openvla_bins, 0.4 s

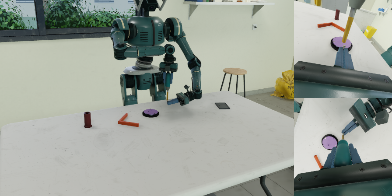R 136 -107 1797, -1 94 34, 97 10 -23, 33. L 148 33 1857, -94 30 -17, -27 -35 90, 2. Base. Camera 1491, 1 -94 -34

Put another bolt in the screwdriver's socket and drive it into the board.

131 129 132 128 128 128 35 128 128 128 128 128 128 0 128 128 128
